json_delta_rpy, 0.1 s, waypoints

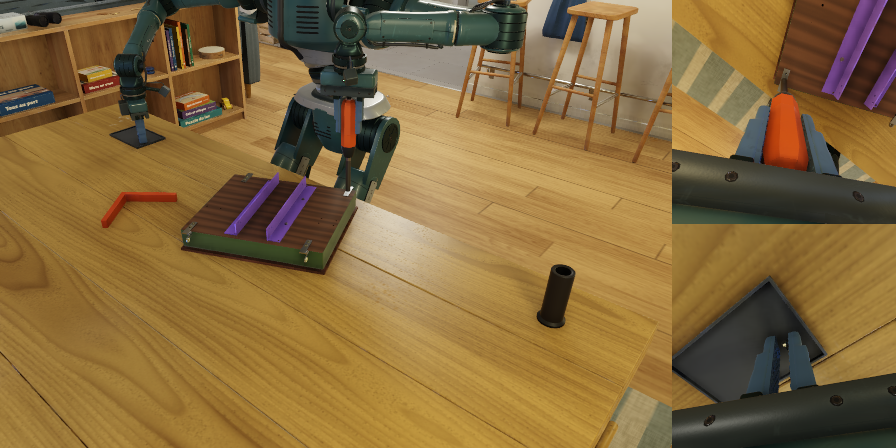R 365 -384 16, 0 0 -100, 41 91 0, 11. L 280 318 207, 0 0 -100, 47 -88 0, 30. Base. Camera 1159 1033 661, -65 -55 -52, -65 76 0

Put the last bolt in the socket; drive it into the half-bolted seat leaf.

{"right": {"position": {"x": 0.3, "y": -0.3, "z": 6.5}, "rotation": {"roll": 0.0, "pitch": 0.1, "yaw": 0.1}}, "left": {"position": {"x": -0.2, "y": 0.2, "z": -2.7}, "rotation": {"roll": -0.3, "pitch": 0.2, "yaw": 0.9}, "grip": 0.01}, "base": {"forward": 0.0, "left": -0.6, "turn_left": 0.0}}
